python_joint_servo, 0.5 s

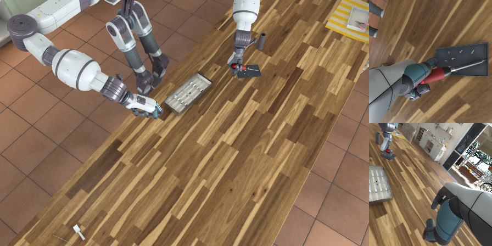R joints 70 96 -65 104 109 -44 -30, 558 -581 284, 0 0 -100, 86 51 0, 17, tips 25 32 133, 26 85 135, 9 55 93. L joints 103 31 -120 92 91 -41 -137, 727 50 59, 63 -39 -67, 72 -3 69, 0, tips 84 -118 98, 32 -40 84, 7 -40 73. Torso joints 522. Base. Camera 1125 -1093 1469, -30 42 -86, 82 58 0
right.servo_j([1.230, 1.675, -1.134, 1.822, 1.898, -0.776, -0.531])
right.gripper.move(0.017)
right.move_thumb(0.025, 0.032, 0.133)
right.move_index(0.026, 0.085, 0.135)
right.move_middle(0.009, 0.055, 0.093)
left.servo_j([1.798, 0.545, -2.087, 1.609, 1.590, -0.724, -2.396])
left.gripper.move(0.000)
left.move_thumb(0.084, -0.118, 0.098)
left.move_index(0.032, -0.040, 0.084)
left.move_middle(0.007, -0.040, 0.073)
torso.move(0.522)
base.move(0.000, 0.000, 0.000)

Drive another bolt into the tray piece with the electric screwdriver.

right.move_middle(0.009, 0.054, 0.093)
left.servo_j([1.798, 0.551, -2.082, 1.600, 1.603, -0.734, -2.416])
left.move_thumb(0.083, -0.117, 0.099)
left.move_index(0.032, -0.042, 0.079)
left.move_middle(0.007, -0.047, 0.070)
